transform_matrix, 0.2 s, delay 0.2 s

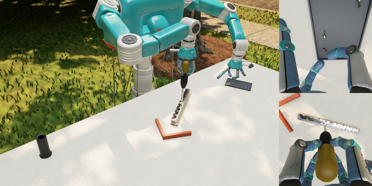R 387 -85 223, 1 2 -100, 7 100 2, 26, tips 0 -19 123, 21 0 122, 0 20 123, -19 0 123. L 387 394 26, -5 2 -100, 89 -45 -5, 12, tips 0 13 111, 90 0 114, 0 -13 111, -96 0 108. Base. Camera 1002 -911 734, -64 56 -53, 66 75 0
right matrix: -0.998 0.066 0.007 0.387 0.066 0.998 0.019 -0.085 -0.005 0.019 -1.000 0.223; gripper: 0.026; thumb: 0.000 -0.019 0.123; index: 0.021 0.000 0.122; middle: 0.000 0.020 0.123; ring: -0.019 0.000 0.123
left matrix: 0.452 0.891 -0.047 0.387 0.892 -0.451 0.023 0.394 -0.001 -0.052 -0.999 0.026; gripper: 0.012; thumb: 0.000 0.013 0.111; index: 0.090 0.000 0.114; middle: 0.000 -0.013 0.111; ring: -0.096 0.000 0.108
base: 0.000 0.000 0.000

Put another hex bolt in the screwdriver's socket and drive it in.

right matrix: -0.998 0.066 0.007 0.386 0.066 0.998 0.019 -0.085 -0.005 0.019 -1.000 0.224; gripper: 0.011; thumb: -0.001 0.005 0.109; index: -0.011 -0.001 0.102; middle: -0.004 -0.015 0.099; ring: 0.015 -0.001 0.100
left matrix: 0.511 0.858 -0.047 0.387 0.859 -0.511 0.026 0.393 -0.002 -0.053 -0.999 0.015; gripper: 0.009; thumb: 0.000 0.011 0.110; index: 0.095 0.000 0.109; middle: 0.000 -0.009 0.109; ring: -0.095 0.000 0.109
